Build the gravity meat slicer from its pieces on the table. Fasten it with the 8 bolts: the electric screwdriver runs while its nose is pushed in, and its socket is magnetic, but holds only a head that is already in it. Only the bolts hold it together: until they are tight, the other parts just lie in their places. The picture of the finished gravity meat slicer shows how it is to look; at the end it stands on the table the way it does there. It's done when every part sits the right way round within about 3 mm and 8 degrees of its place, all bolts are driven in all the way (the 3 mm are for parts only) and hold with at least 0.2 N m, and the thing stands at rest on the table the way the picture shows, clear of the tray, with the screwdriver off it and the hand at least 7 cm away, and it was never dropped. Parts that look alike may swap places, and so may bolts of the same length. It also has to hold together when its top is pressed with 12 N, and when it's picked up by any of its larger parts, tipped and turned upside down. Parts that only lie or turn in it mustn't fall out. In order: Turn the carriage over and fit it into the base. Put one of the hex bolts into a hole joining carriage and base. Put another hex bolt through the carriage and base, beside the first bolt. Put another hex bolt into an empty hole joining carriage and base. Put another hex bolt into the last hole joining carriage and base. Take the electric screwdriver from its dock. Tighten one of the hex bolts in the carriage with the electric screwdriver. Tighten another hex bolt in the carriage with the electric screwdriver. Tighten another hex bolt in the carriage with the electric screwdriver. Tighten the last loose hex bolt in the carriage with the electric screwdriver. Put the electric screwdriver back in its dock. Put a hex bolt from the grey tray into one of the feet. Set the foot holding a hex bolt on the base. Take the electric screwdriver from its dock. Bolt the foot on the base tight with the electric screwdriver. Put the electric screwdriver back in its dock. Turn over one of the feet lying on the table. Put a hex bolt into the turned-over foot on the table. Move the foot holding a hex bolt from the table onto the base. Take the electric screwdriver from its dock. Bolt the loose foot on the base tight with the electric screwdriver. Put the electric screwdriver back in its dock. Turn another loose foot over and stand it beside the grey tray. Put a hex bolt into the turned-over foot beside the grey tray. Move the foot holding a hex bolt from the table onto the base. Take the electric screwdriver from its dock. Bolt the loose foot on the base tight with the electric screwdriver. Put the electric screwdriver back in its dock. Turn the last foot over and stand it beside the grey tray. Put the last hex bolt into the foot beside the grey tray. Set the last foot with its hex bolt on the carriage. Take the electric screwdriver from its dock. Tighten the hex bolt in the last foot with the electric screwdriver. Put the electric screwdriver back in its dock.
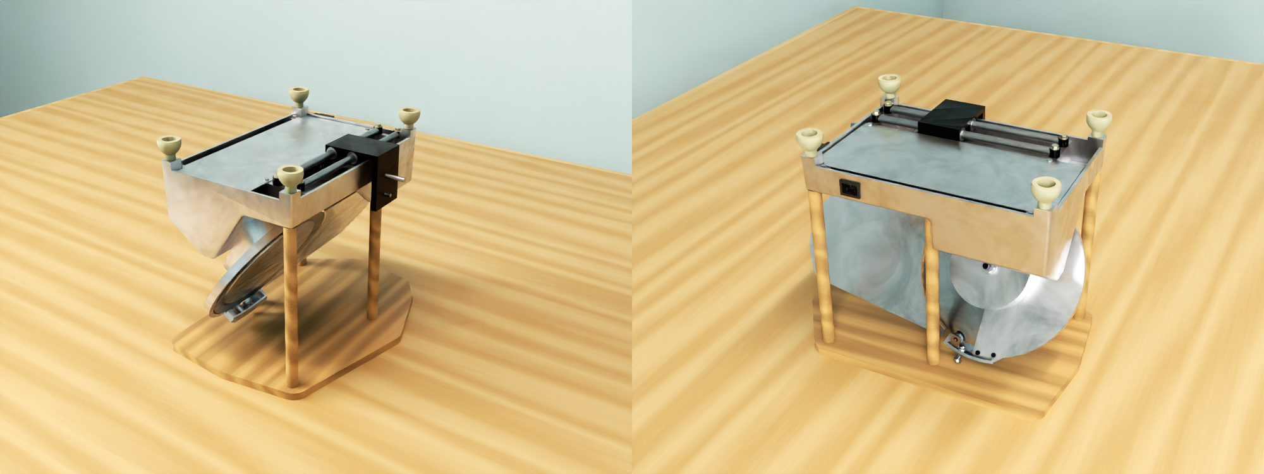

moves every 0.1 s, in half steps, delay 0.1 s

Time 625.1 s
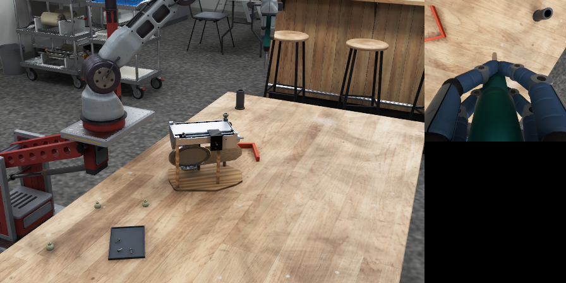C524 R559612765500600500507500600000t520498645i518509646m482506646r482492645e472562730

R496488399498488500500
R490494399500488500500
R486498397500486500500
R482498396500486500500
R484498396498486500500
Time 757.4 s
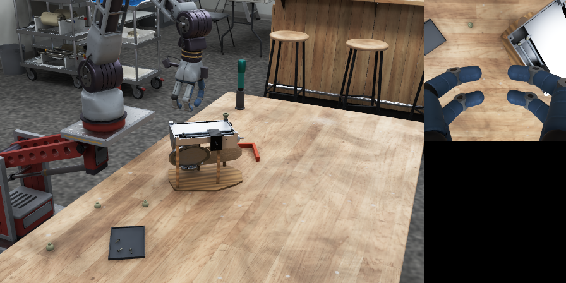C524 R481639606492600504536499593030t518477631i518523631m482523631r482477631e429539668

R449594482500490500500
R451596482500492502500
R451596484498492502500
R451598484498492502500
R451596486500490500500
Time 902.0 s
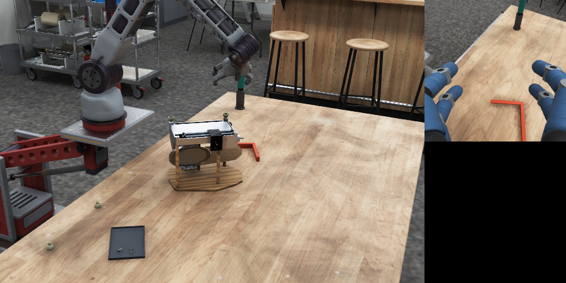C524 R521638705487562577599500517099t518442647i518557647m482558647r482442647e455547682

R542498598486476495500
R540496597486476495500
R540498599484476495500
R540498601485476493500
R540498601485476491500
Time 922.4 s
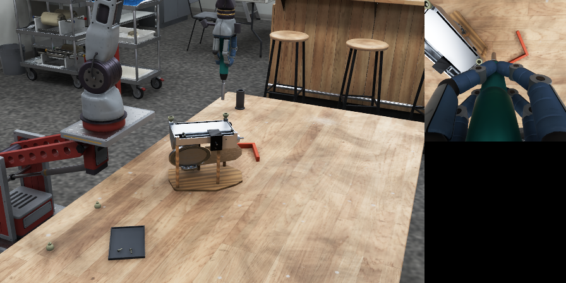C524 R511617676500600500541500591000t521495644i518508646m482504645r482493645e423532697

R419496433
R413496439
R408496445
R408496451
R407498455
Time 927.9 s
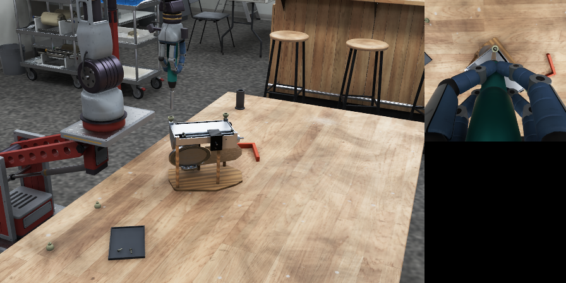C524 R470617652500600500541500591000t521495644i518507646m482504645r482493645e396530705

R496516504502500498500
R494522506
R494524504m500471480
R494520502500500498500
R498514500
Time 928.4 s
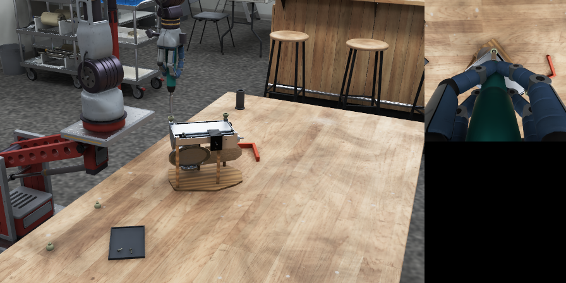C524 R469621653501600501541499591000t521495644i518507646m482504645r482493645e396530705

R498508502
hold
hold
hold
R500498500
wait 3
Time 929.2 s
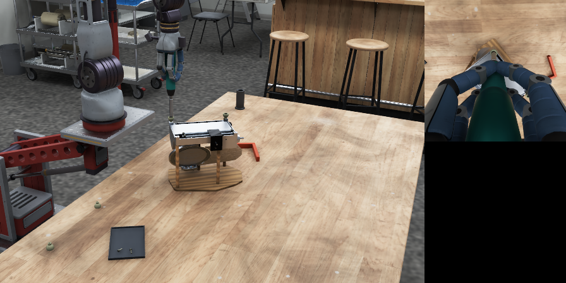C524 R468624653501600501541499591000t521495644i518507646m482504645r482493645e396530705

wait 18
R498498502
R496498502
R496498502498500498500
hold
hold
hold
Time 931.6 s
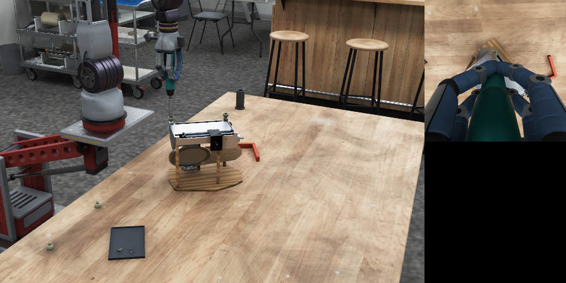C524 R468624653502600500541499591000t521495644i518507646m482504645r482493645e395530706

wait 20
R500498500502500500500
hold
R498498498502500498500
hold
hold
hold
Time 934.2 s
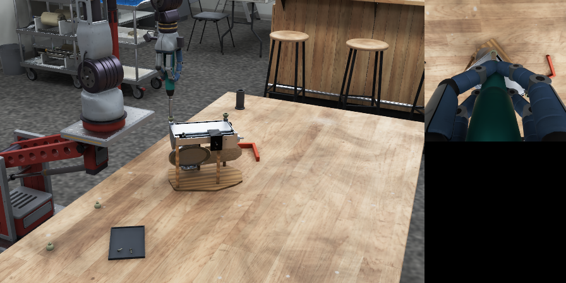C524 R468624653503600502541497591000t521495644i518507646m482504645r482493645e395530706

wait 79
R500500500
R500504500
R500506500
R500506500
hold
R500502500
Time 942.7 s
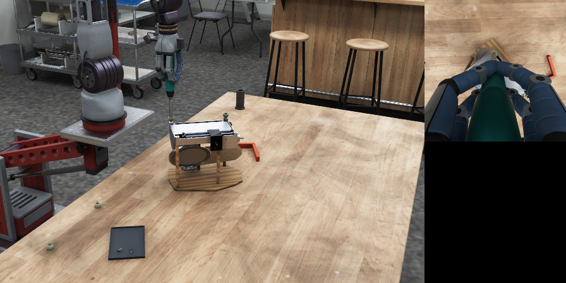C524 R468625653503600502541497591000t521495644i518507646m482504645r482493645e395530705

R500502500
R500504500
hold
R500506500
hold
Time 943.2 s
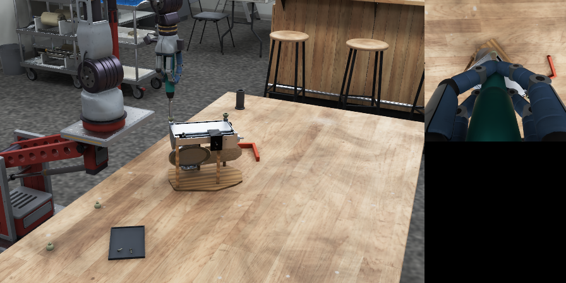C524 R468626653503600501541497591000t521495644i518507646m482504645r482493645e395530705

R500506500
hold
hold
hold
hold
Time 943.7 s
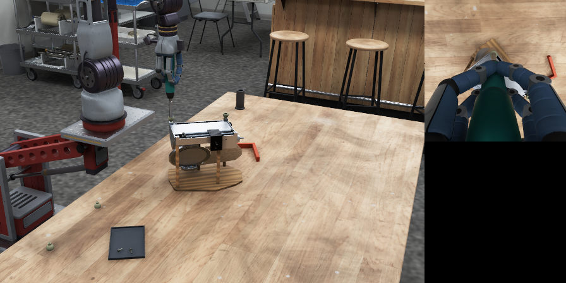C524 R468626653503600501541497591000t521495644i518507646m482504645r482493645e396530705

hold
hold
hold
hold
hold
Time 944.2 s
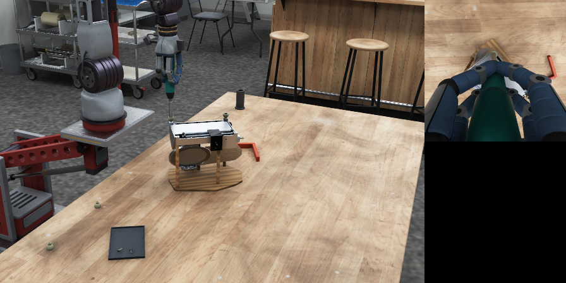C524 R468626653503600501541497591000t521495644i518507646m482504645r482493645e396530705

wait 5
R500506502
hold
hold
R500506500
hold
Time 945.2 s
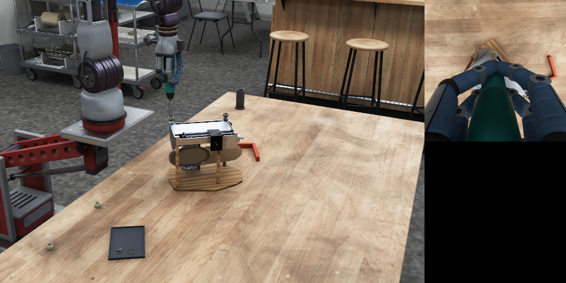C524 R468627653503600501541498591000t521495644i518507646m482504645r482493645e395530705

hold
R500506500
hold
hold
R500506500
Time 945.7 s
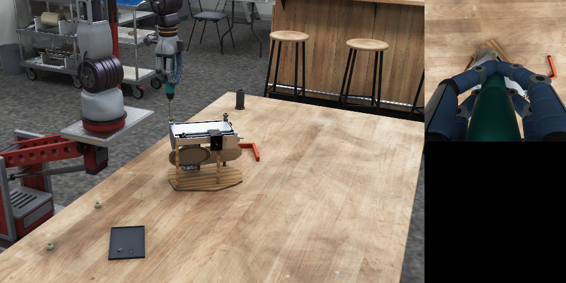C524 R468627653503600501541497591000t521495644i518507646m482504645r482493645e396530705

R500508500
hold
hold
hold
hold
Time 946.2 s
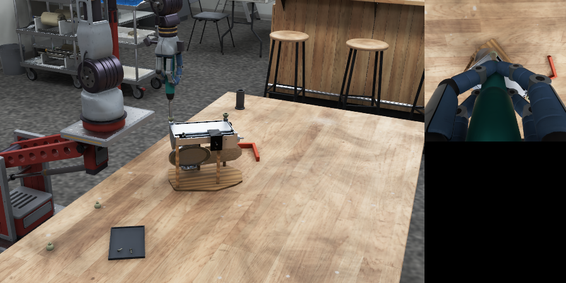C524 R468627653503600501541497591000t521495644i518507646m482504645r482493645e396530705

hold
hold
R500508500
hold
hold
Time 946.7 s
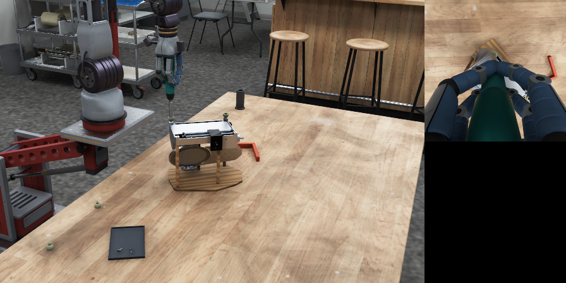C524 R468627653503600501541497591000t521495644i518507646m482504645r482493645e396530705

hold
hold
hold
hold
hold
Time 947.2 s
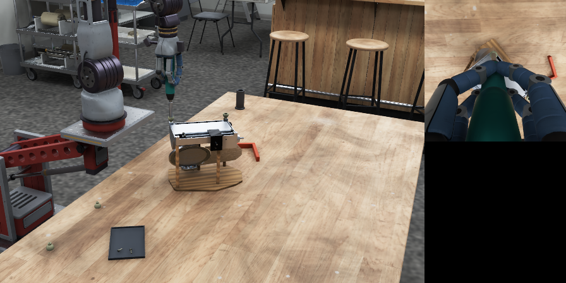C524 R468627653503600501541497591000t521495644i518507646m482504645r482493645e396530705

R500508502
hold
hold
hold
R500506500
